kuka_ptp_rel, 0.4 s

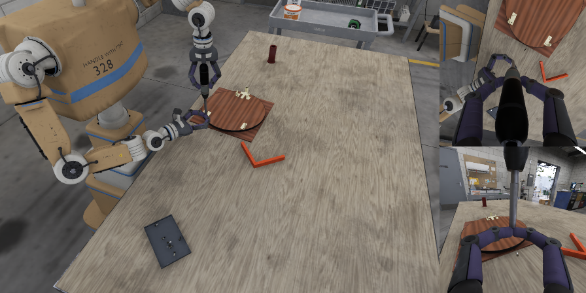R joints 22 18 -63 94 1 3 116, 405 79 131, 51 86 0, 86 -51 0, 0, tips 0 -7 130, 0 6 130. L joints 127 0 -112 84 -71 36 18, 403 75 267, 2 -2 -100, 91 42 1, 23, tips 0 20 146, 0 -20 146. Torso joints 480. Base. Camera 761 -697 824, -25 65 -71, 93 37 1

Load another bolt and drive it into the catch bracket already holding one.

R: PTP_REL {A1 -0.10, A2 0.03, A3 0.01, A4 -0.16, A5 0.01, A6 0.23, A7 -0.04}
L: PTP_REL {A1 -0.02, A2 -0.04, A3 -0.06, A4 -0.11, A5 0.01, A6 0.04, A7 -0.07}
L: GRIP(8.7)
